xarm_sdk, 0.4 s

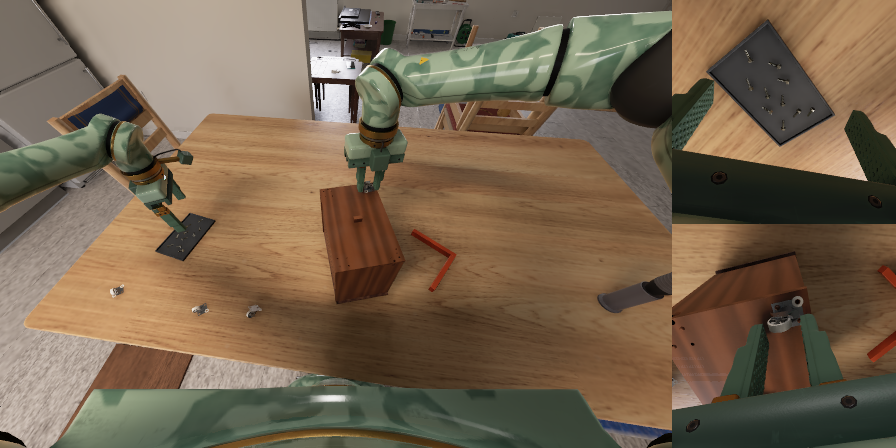R 529 -74 204, 0 1 -100, 18 -98 -1, 28. L 531 414 109, 0 0 -100, -93 -38 0, 108. Base. Head 0 54. Camera 154 0 567, 59 0 -81, 0 -100 0
right.set_servo_cartesian([529.4, -74.1, 204.5, -179.7, 0.0, 10.3])
right.set_gripper_position(216)
left.set_servo_cartesian([531.4, 413.9, 108.7, 179.9, -0.2, -67.7])
left.set_gripper_position(835)
base.move(0.0, 0.0, 0.0)
head.move(0.0, 53.9)

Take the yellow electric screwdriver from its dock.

right.set_servo_cartesian([528.9, -73.3, 214.3, -179.7, 0.1, 10.2])
left.set_servo_cartesian([531.3, 413.8, 108.9, 179.9, -0.2, -67.7])
base.move(0.1, 0.0, 0.0)
head.move(0.0, 53.8)
